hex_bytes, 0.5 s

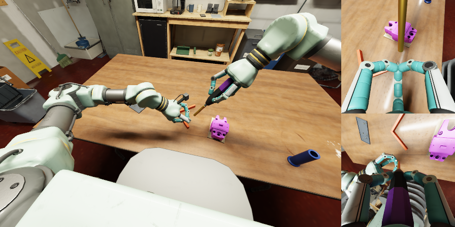R 171 302 329, -51 86 -2, 56 31 -77, 26, tips 0 -20 144, 17 12 144, -19 12 144. L 82 441 325, 73 68 6, 41 -37 -83, 0, tips 0 8 131, 7 -4 131, -6 -3 131. Base. Camera 554, 0 78 63, 100 0 0

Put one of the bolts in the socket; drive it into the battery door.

7ED7FE858800800800EBA8008008008008008008007F38008047FE8657FC80A811FFF800800800800800800800800800800800800
